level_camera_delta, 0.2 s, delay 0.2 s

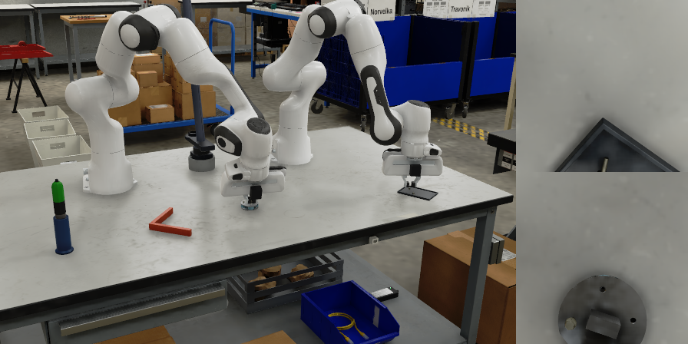R -15 712 1726, -7 95 32, 97 -1 25, 6. L 530 722 1904, 0 100 0, 100 0 1, 11. Camera 749, 0 34 94, 100 -1 0

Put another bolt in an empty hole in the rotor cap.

R501503501500500500494 L501511500500500500500
